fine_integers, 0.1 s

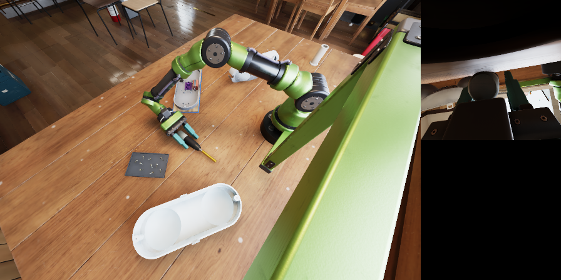R 254 299 22, -88 0 -47, 0 -100 0, 48. Camera 21 451 527, 30 -36 -88, -77 -64 0
25441,29915,2179,-26958,9,16127,4835

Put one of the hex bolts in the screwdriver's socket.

27204,30033,3352,-26976,92,16089,4835
